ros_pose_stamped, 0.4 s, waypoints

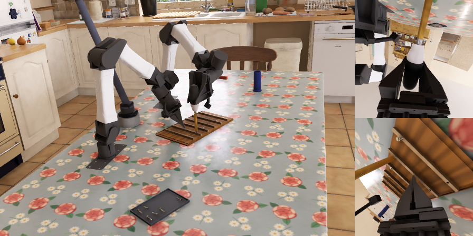R 279 -43 791, 46 18 -87, -79 -36 -50, 0. L 340 -77 915, -29 -94 -18, 96 -29 0, 36. Camera 767 -1321 1389, -34 86 -38, 94 34 -7
right_pose: {position: {x: 0.2792, y: -0.0429, z: 0.7915}, orientation: {x: -0.811, y: 0.526, z: -0.148, w: 0.210}}
right_gripper: {position: 0.0000}
left_pose: {position: {x: 0.3403, y: -0.0774, z: 0.9150}, orientation: {x: 0.616, y: 0.456, z: -0.516, w: 0.383}}
left_gripper: {position: 0.0362}

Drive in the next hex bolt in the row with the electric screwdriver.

left_pose: {position: {x: 0.3404, y: -0.0774, z: 0.9145}, orientation: {x: 0.616, y: 0.456, z: -0.516, w: 0.383}}
left_gripper: {position: 0.0336}
